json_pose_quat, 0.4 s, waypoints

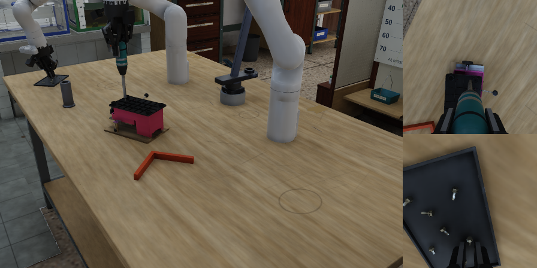R 525 -693 30, -22 -14 -97, 54 -84 0, 10. L 438 -34 272, 0 0 -100, -87 -50 -1, 36. Camera 906 1118 586, -50 -74 -46, -83 56 0
{"right": {"position": [0.525, -0.693, 0.030], "rotation": [0.039, 0.952, 0.278, -0.125], "gripper": 0.010}, "left": {"position": [0.438, -0.034, 0.272], "rotation": [0.003, -0.865, 0.501, -0.001], "gripper": 0.036}}

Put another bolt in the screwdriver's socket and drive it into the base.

{"right": {"position": [0.525, -0.692, 0.032], "rotation": [0.039, 0.952, 0.278, -0.124], "gripper": 0.000}, "left": {"position": [0.438, -0.034, 0.271], "gripper": 0.027}}
